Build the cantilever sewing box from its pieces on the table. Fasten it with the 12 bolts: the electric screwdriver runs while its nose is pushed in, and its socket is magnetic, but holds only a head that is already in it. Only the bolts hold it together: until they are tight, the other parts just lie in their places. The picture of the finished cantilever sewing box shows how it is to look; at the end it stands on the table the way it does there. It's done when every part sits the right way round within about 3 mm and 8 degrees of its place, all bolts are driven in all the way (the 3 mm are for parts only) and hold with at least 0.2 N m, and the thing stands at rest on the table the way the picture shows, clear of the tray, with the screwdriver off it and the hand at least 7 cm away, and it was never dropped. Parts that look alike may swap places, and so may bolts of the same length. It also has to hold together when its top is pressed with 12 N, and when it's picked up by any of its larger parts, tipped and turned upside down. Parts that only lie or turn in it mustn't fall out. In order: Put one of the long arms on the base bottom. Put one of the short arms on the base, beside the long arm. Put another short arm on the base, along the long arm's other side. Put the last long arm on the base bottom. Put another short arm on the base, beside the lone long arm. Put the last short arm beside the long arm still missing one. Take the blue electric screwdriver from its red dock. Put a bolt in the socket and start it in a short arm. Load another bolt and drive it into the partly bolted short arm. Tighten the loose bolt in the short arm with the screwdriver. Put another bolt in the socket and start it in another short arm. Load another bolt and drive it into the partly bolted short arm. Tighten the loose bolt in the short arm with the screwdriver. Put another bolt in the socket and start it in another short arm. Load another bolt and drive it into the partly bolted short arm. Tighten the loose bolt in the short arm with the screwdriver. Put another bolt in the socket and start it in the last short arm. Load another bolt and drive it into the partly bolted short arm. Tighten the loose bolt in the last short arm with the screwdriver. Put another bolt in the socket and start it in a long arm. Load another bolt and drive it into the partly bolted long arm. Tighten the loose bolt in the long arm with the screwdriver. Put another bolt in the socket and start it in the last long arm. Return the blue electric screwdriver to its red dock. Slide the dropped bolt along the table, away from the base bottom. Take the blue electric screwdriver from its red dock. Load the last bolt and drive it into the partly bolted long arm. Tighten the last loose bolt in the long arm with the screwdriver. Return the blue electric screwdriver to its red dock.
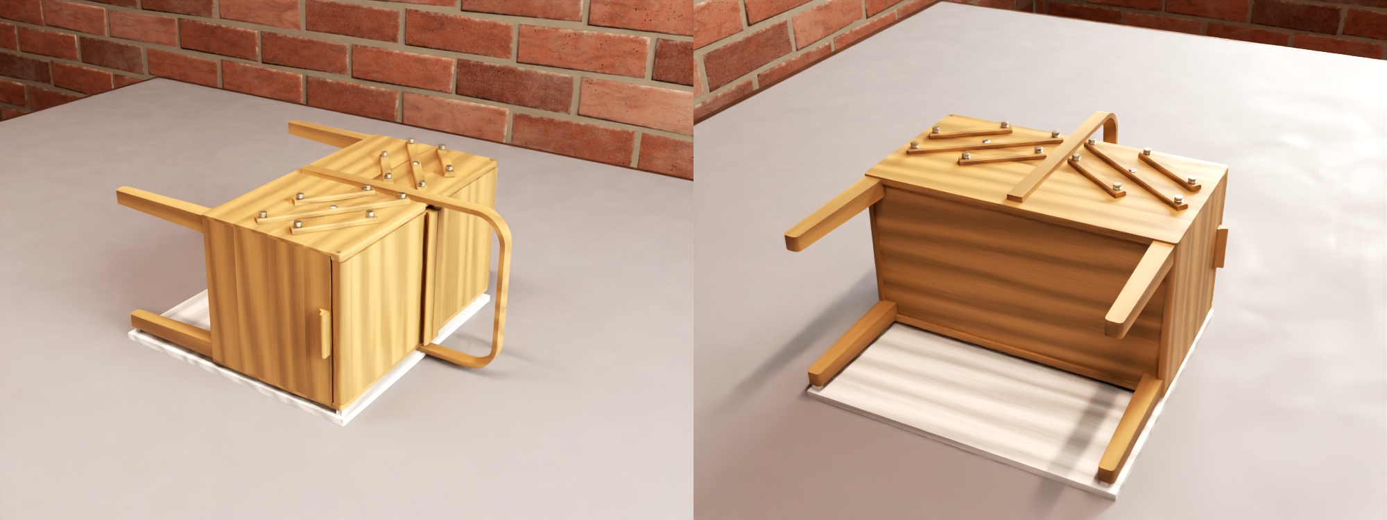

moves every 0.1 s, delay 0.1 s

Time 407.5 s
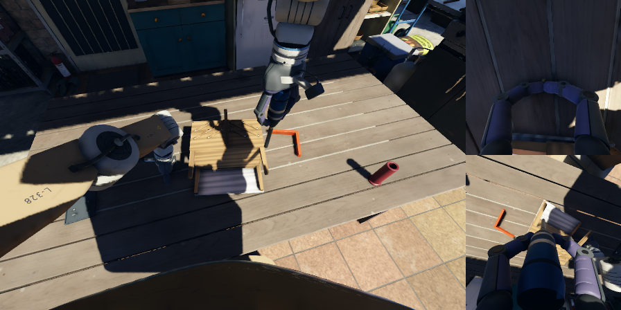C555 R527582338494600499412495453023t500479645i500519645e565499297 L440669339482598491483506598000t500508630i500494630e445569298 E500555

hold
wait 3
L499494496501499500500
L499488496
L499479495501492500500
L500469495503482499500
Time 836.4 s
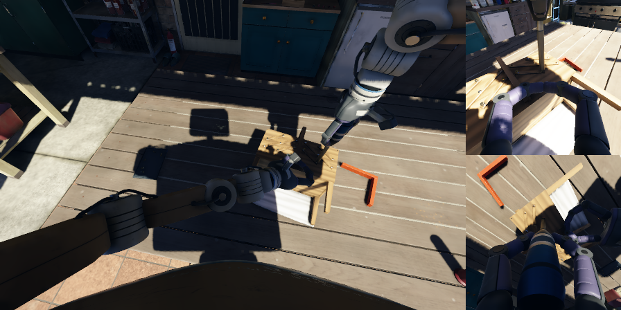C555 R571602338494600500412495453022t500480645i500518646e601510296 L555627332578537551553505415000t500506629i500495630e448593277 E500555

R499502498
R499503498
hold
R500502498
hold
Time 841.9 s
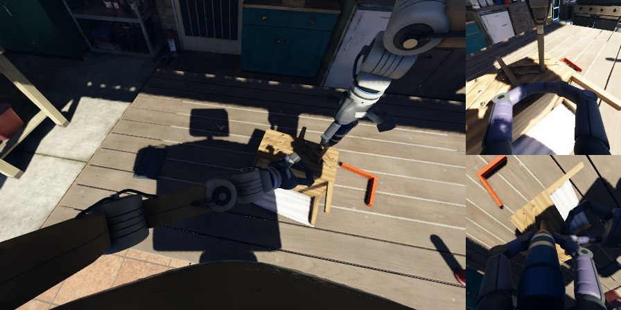C555 R571604338494600500412495453022t500479645i500518646e601511296 L555627332578537551553505415000t500506629i500495630e448592277 E500555

hold
hold
hold
hold
hold
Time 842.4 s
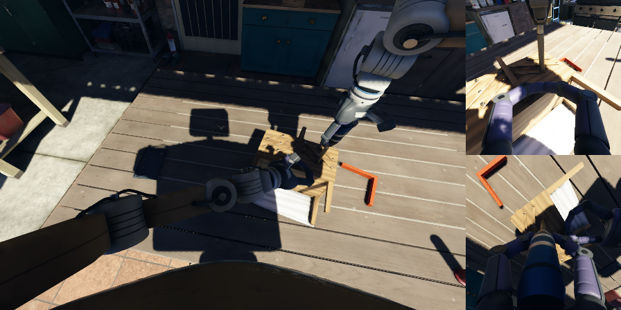C555 R571604338494600500412495453022t500479645i500518646e601511296 L555627332578537551553505415000t500506629i500495630e448592277 E500555

hold
L497499498
L492500495
L489500493
L492499494
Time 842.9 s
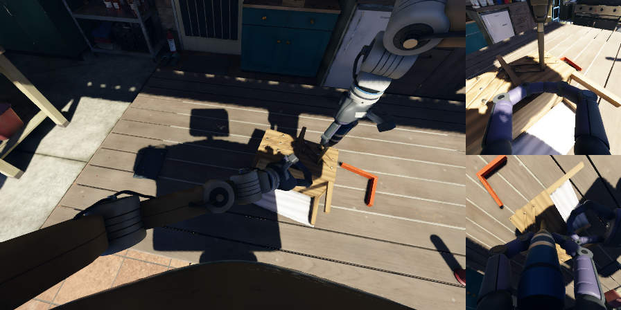C555 R571604338494600500412495453022t500479645i500518646e601511296 L553627331578537551553505415000t500506629i500495630e446593277 E500555

R500498499 L499499498
R500494499 L507498502
R499490499 L509497504e512493506
R497485502 L503497505
R493484506 L495497508
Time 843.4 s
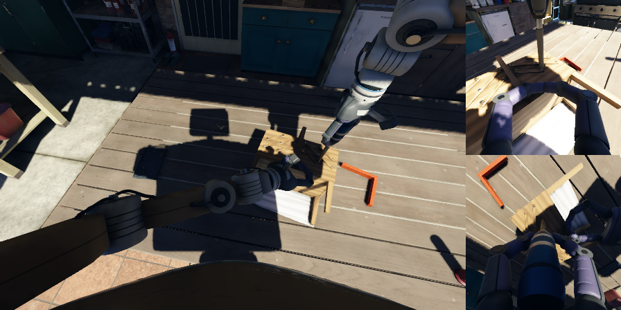C555 R571602338494600499412495453022t500479645i500518646e601510296 L555627331578537551553506415000t500506629i500495630e447593277 E500555

R487484515 L487498517
R483486523e469496510 L483499525
R482491526 L482499527
R485497522 L485499522
R491505512 L491498512
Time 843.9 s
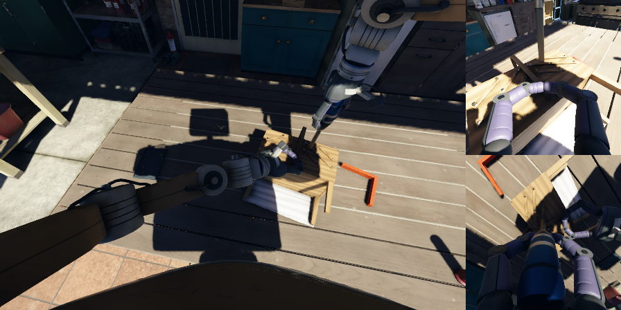C555 R564596349494600499412494453022t500479645i500518646e590508299 L549627342578536551553505415000t500506629i500495630e445590281 E500555

R497508504 L496498504
R500505499
hold
hold
R498498498
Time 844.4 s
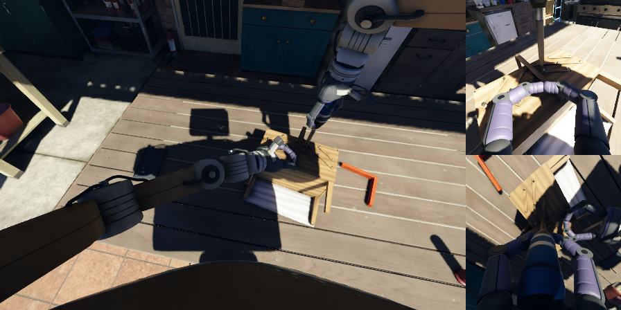C555 R563599351494600499412495453022t500479645i500518646e585511301 L547627345578537551553506415000t500506629i500495630e444589282 E500555

hold
hold
hold
hold
hold
R499497498
hold
hold
hold
hold
hold
hold
hold
hold
hold
hold
hold
hold
hold
Rt500521491
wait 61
R499499498
R500500497
R500501497
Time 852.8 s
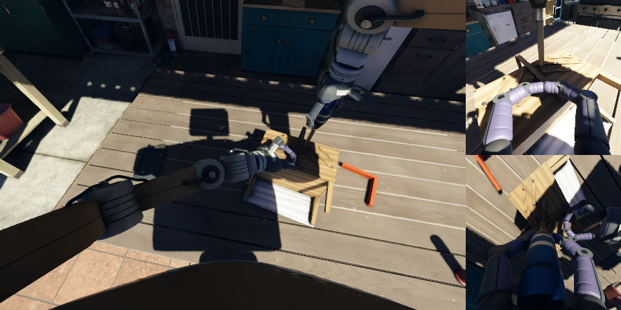C555 R563600351494600500412495453022t500479645i500518646e586511301 L547627345578537551553505415000t500506629i500495630e444589282 E500555

R499501497
R499501497
R499500497
hold
hold
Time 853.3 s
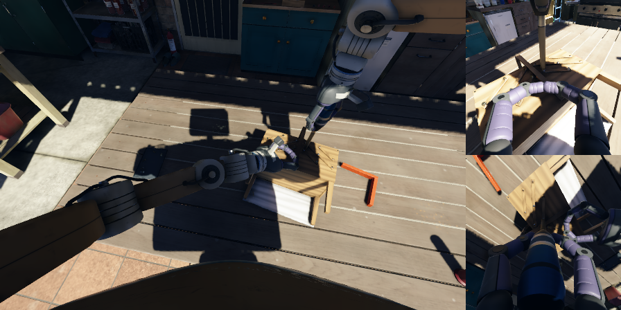C555 R563601350494600499412495453022t500479645i500518646e586512302 L547627345578537551553505415000t500506629i500495630e444589282 E500555

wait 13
R499498498
R499499498
R499501498
R499501498
R499501498
R499501498
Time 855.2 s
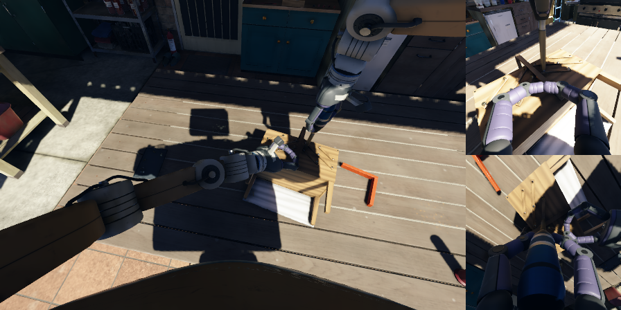C555 R563602350494600499412495453022t500479645i500518646e587512302 L547627345578537551553505415000t500506629i500495630e444589282 E500555

R499501499
R499502499
hold
R500502498e500508502
R500502498
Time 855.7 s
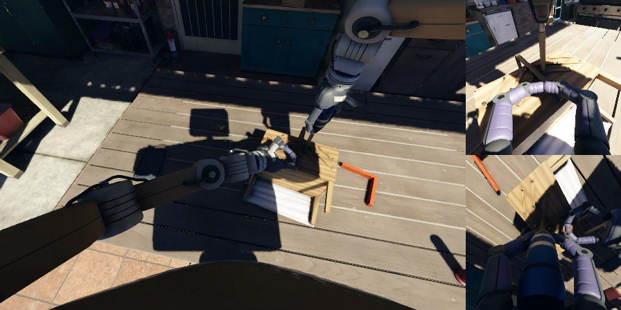C555 R563603351494600500412495453022t500479645i500518646e586513302 L547627345578537551553506415000t500506629i500495630e444589283 E500555

R500503498
R499503498
R499503498
R499503498
hold
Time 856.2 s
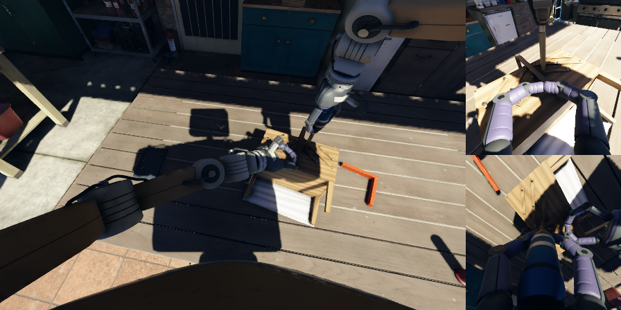C555 R563604351494600500412495453022t500479645i500518646e587514303 L547627345578537551553506415000t500506629i500495630e444589283 E500555

hold
hold
hold
hold
hold
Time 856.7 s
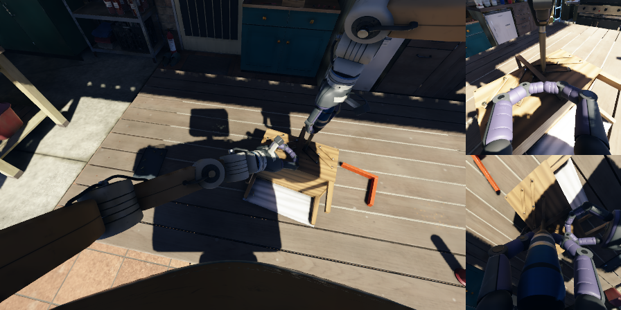C555 R563604351494600500412495453022t500479645i500518646e587514303 L547627345578537551553505415000t500506629i500495630e444589283 E500555

hold
hold
hold
hold
hold
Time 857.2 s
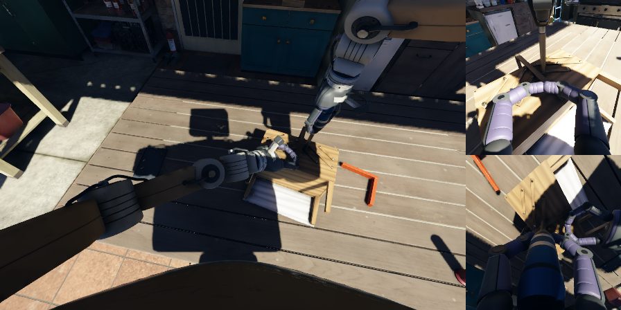C555 R563604351494600500412495453022t500479645i500518646e587514303 L547627345578537551553505415000t500506629i500495630e444589283 E500555

hold
hold
R499502498500500500500
hold
R499500498
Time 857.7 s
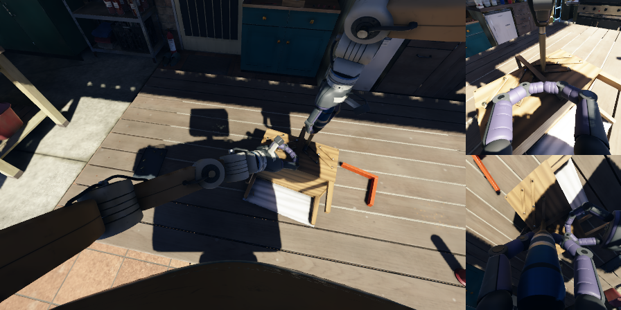C555 R563604351494600500412495452022t500479645i500518646e587514303 L547627345578537551553505415000t500506629i500495630e444589283 E500555

R499498498
R499497498
R499498498
R499498498
hold
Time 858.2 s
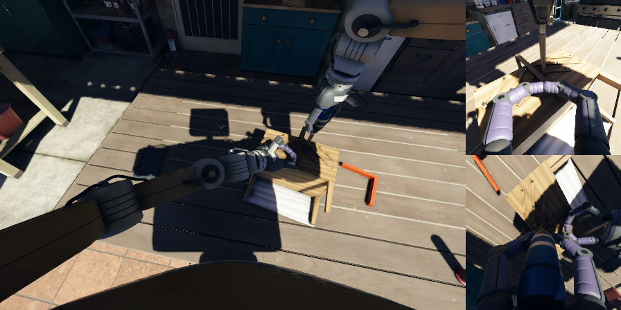C555 R563603351494600500412495452022t500479645i500518646e587514302 L547627345578537551553505415000t500506629i500495630e444589283 E500555

hold
hold
hold
hold
hold
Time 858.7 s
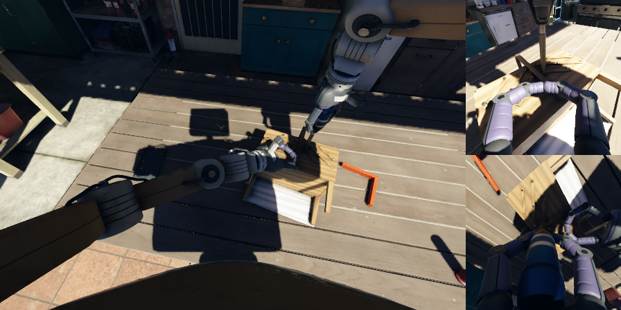C555 R563603350494600500412495453022t500479645i500518646e587514302 L547627345578537551553505415000t500506629i500495630e444589283 E500555

hold
hold
hold
hold
hold
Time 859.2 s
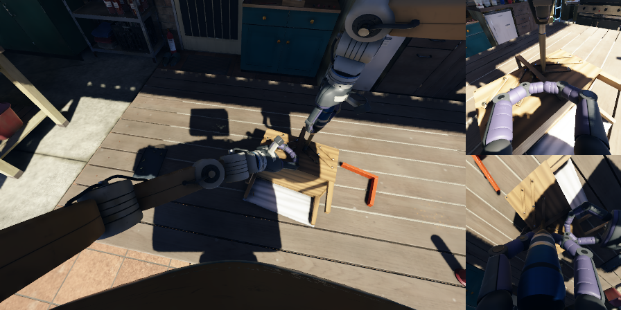C555 R563603350494600500412495453022t500479645i500518646e587514302 L547627345578537551553505415000t500506629i500495630e444589283 E500555

hold
hold
hold
hold
hold
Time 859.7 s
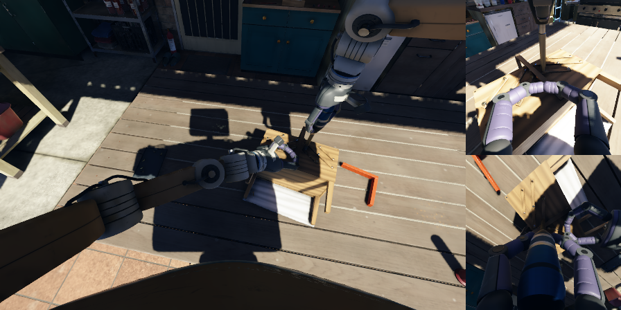C555 R563603350494600500412495453022t500479645i500518646e587514302 L547627345578537551553505415000t500506629i500495630e444589283 E500555

hold
hold
hold
hold
hold
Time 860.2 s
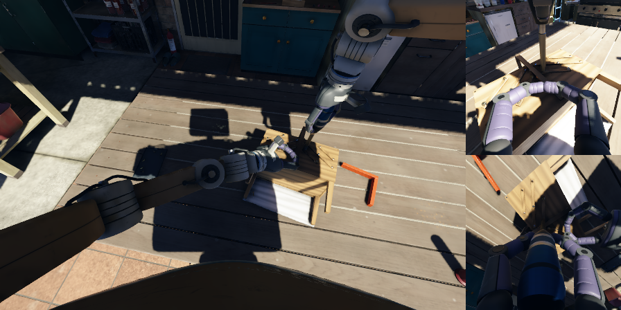C555 R563603350494600500412495453022t500479645i500518646e587514302 L547627345578537551553505415000t500506629i500495630e444589283 E500555

hold
hold
hold
hold
hold
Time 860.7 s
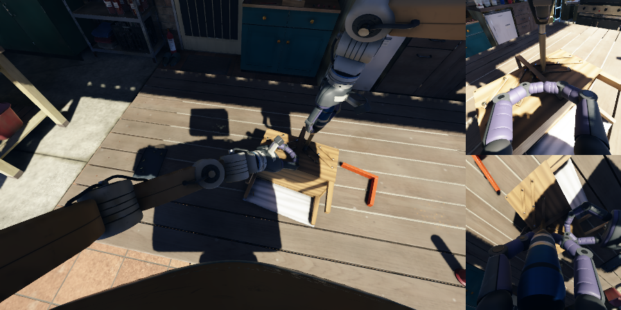C555 R563603350494600500412495453022t500479645i500518646e587514302 L547627345578537551553505415000t500506629i500495630e444589283 E500555

hold
hold
hold
hold
hold
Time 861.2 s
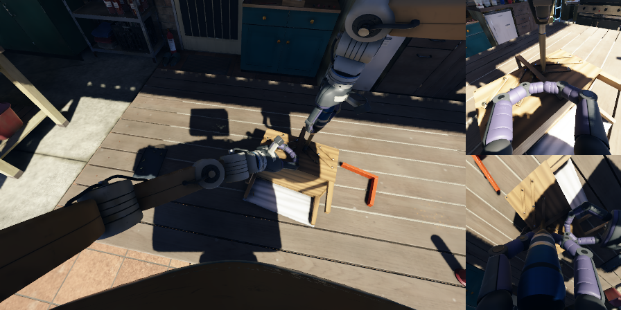C555 R563603350494600500412495453022t500479645i500518646e587514302 L547627345578537551553505415000t500506629i500495630e444589283 E500555

hold
hold
hold
hold
hold
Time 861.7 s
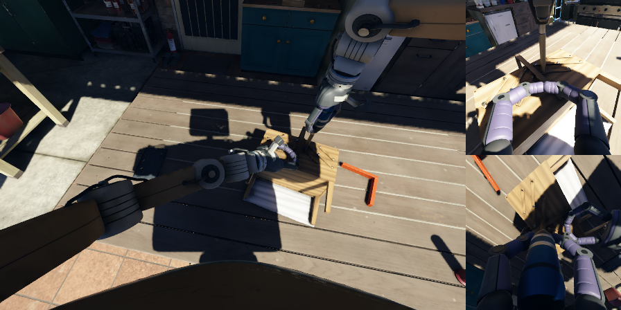C555 R563603350494600500412495453022t500479645i500518646e587514302 L547627345578537551553505415000t500506629i500495630e444589283 E500555

R499497498 L497497497
R499493498 L491493494
R499487498 L482489490e478501501
R499482498 L472484485500500501500
R499480498 L462484482500501503500
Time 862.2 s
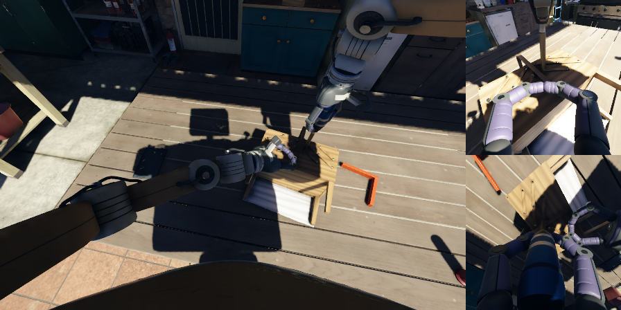C555 R563601350494600500412495453022t500479645i500518646e587513302 L544625343578537551553506415000t500506629i500495630e439590282 E500555

R499476498 L455488485500501506500
R499472498 L451492490500502509500i500504498e455491505
R499471498 L451496494499503511500
R499474498 L450497496499504512500
R499479498 L450497497499504512500
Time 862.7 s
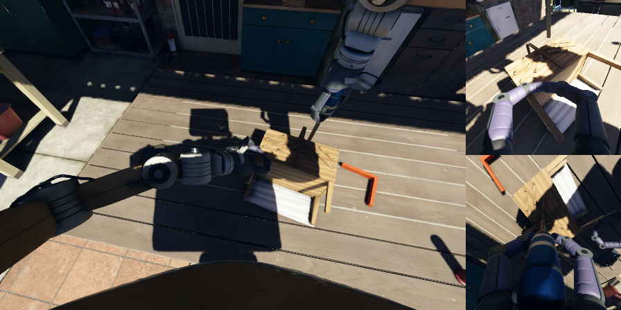C555 R563588350494600500412495453022t500479645i500518646e586505299 L519620337573548549550513414000t500506629i500495630e413586283 E500555

R500484498 L448498497499504513500e466474509
L449498497498504513500
R500496498 L449498497498505514500
L450498497498505513500
L449498496498505513500
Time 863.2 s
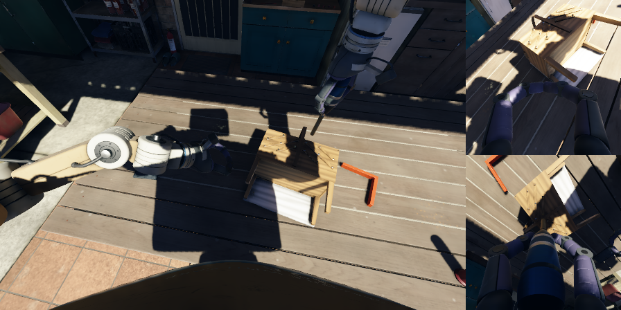C555 R563584350494600500412495453022t500479645i500518646e585503298 L495619335565562544541521411000t500506629i500495630e399576285 E500555

L449499496497505513500t500500499i500501498
L449499496497505513500t500502500i500497500
L449499496497505513500t500504501i500495501
L448499495497506513500t500504501i500495501e481474497
L450499496497506513500
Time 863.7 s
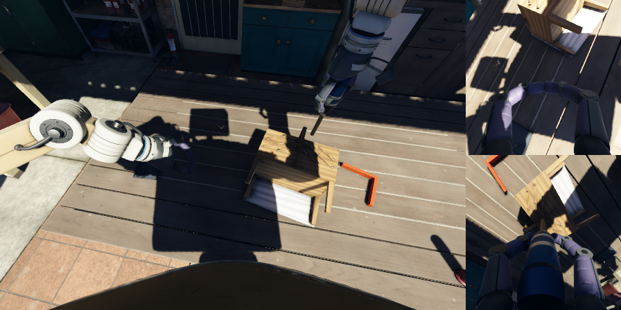C555 R563584350494600500412495453022t500479645i500518646e585503298 L468619334553577537528525407000t500508629i500493630e385565283 E500555

L449498497496506513500
L448497498496506513500
R501498498 L448497498496506512500i500499500
L449498497496506512500e491481496
L452499496496506512500e493478498
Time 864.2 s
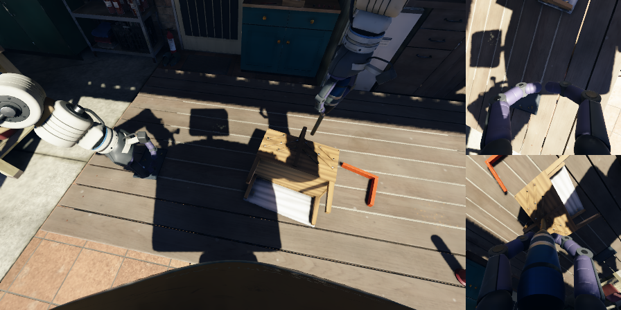C555 R563583350494600500412495453022t500479645i500518646e585503298 L442618332538588527512525404005t500511630i500490631e377554279 E500555

L452499496496506512500e494476499
L452499496496506512500t500501500e495476500
L451499496495506511500e496476500
L450499496495506511500e498476501
L450497497495506511500e501477503
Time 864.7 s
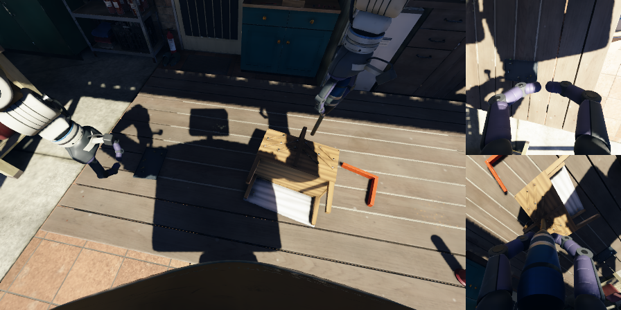C555 R563583350494600500412495453022t500479645i500518646e585503298 L413618331520597516495517402006t500512630i500489631e372538276 E500555

L452497498495506511500i500499500e504478506
L455498498495506511500e506481507
Re497502501 L461498497496506510500e506485508
L470498498497504507500
L483497499498502505500
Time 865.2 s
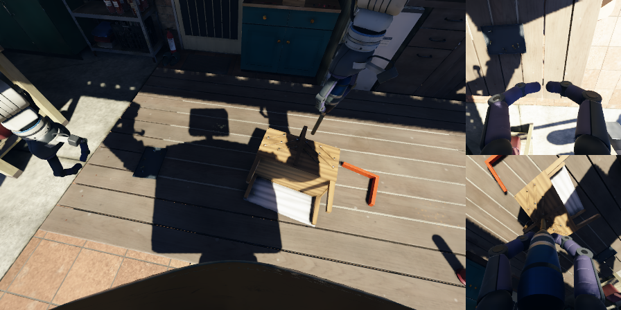C555 R563583350494600500412495453022t500479645i500518646e586503298 L390619330505600507483507402007t500512630i500488631e373530277 E500555

L492500498499501503500
hold
hold
hold
hold
B499503494
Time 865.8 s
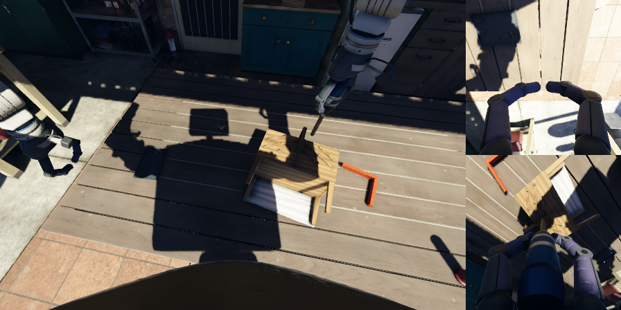C555 R563584350494600500412495453022t500479645i500518646e586503298 L386619330502600505481506402007t500512630i500488631e373531278 E500555

B497509482
B495517469
B494525456
B492530445
B491536435
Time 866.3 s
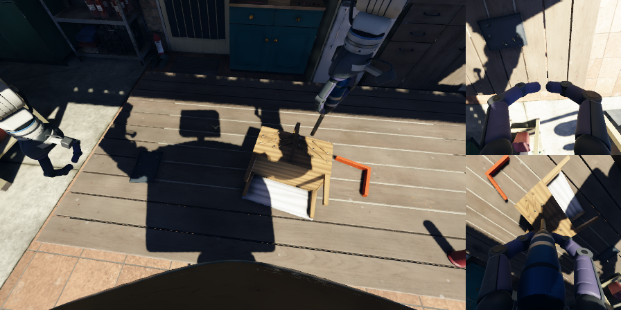C555 R563584350494600500412495452022t500479645i500518646e585503296 L386619330502600505481506402007t500512630i500488631e372531280 E500555

B490540429
B490542424
B490543421
B490542423
B490542425
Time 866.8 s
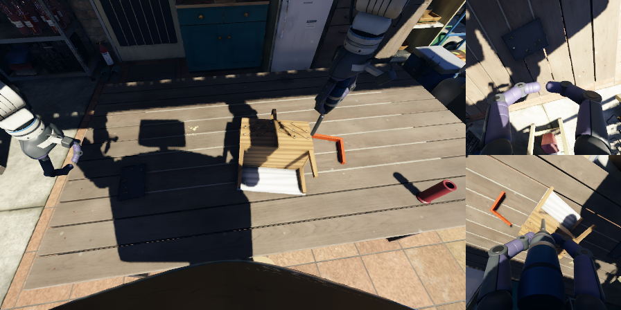C555 R563584350494600500412495453022t500479645i500518646e585503296 L386619330502600505481505402007t500512630i500488631e373531281 E500555

B491538432
B492532442
B493527451
B494520464
B496512477
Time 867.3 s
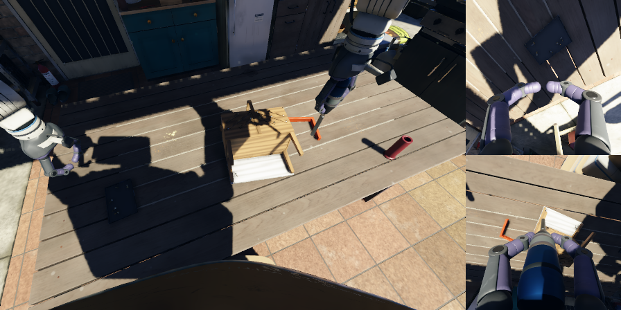C555 R564584350494600500412495453022t500479645i500518646e586503299 L387620330502600505481505402007t500512630i500488631e374531278 E500555

hold
hold
hold
hold
hold
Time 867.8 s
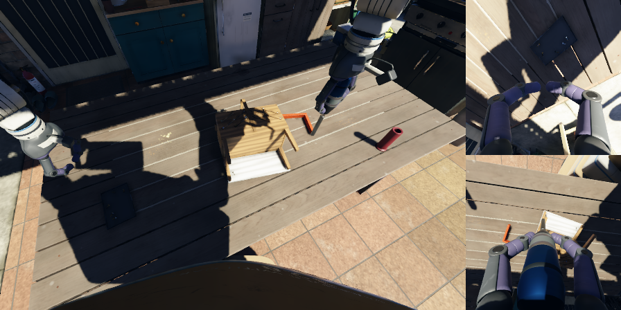C555 R563584350494600500412495453022t500479645i500518646e586503298 L386619330502600505481505402007t500512630i500488631e373531278 E500555

hold
hold
hold
hold
hold
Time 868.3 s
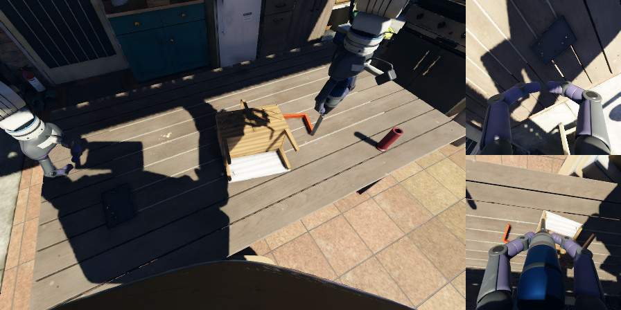C555 R563584350494600500412495452022t500479645i500518646e586503298 L386619330502600505481506402007t500512630i500488631e373531278 E500555

hold
L501503499
L502509499
L502519499
L503529499
L503536499
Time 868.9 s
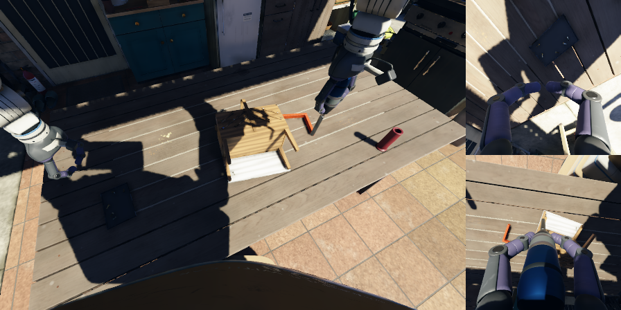C555 R563584350494600500412495453022t500479645i500518646e586503298 L386624330502600505481505402007t500512630i500488631e374533279 E500555

L502541500
L502543499
L503544498501501500500
L502542499
L502540499
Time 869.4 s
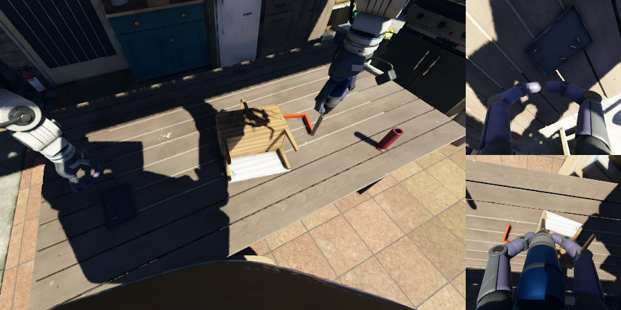C555 R563584350494600500412495453022t500479645i500518646e586503298 L387646330502600504481505402007t500512630i500488631e378545283 E500555

L502530500e515518509
L502520499
L501510499
L501503499
L501499499
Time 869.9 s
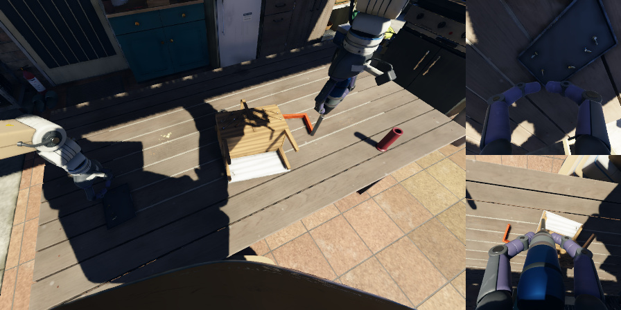C555 R563584350494600500412495453022t500479645i500518646e586503298 L388661330502600505480505402007t500512630i500488631e384554286 E500555

hold
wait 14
Lt500501500i500499500
L503502498502499497500
L505506497503498494500t500502500
L505510496504497492500t500501500
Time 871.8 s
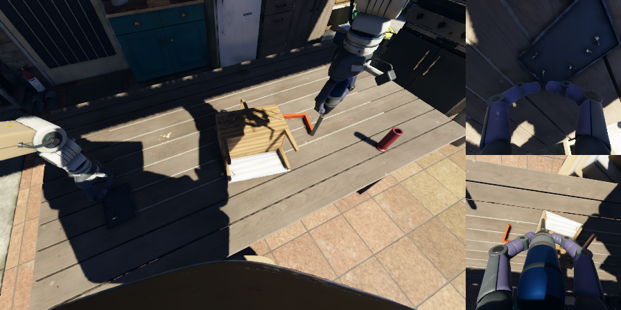C555 R563584350494600500412495453022t500479645i500518646e586503298 L388663330505600507482507402009t500513630i500488631e383555284 E500555

L505510497505497491500t500501500i500499500
L506510497505497491500
L506507499505498492500
L504504499503499495500
hold
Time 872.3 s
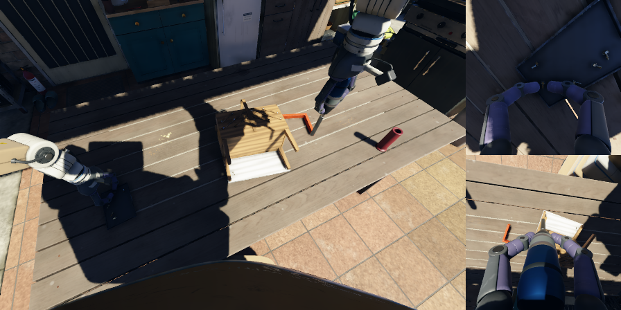C555 R563584350494600500412495453022t500479645i500518646e586503298 L391668330519597515488517402011t500514630i500487631e380559280 E500555

hold
hold
hold
L501499498
L501500498
L501501498501500500500
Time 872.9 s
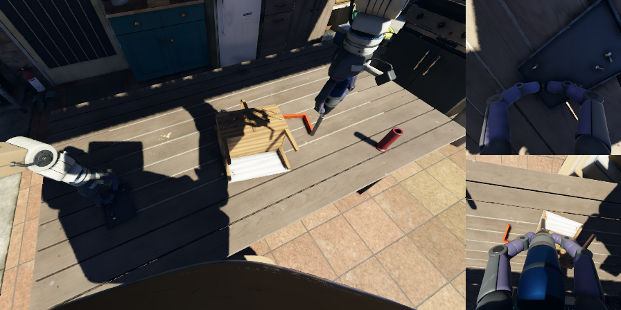C555 R563584350494600500412495453022t500479645i500518646e586503298 L391669330519597515488517402011t500514630i500487631e380559280 E500555

L501501499
L501501498
L501498499
L501497499
Lt500501501
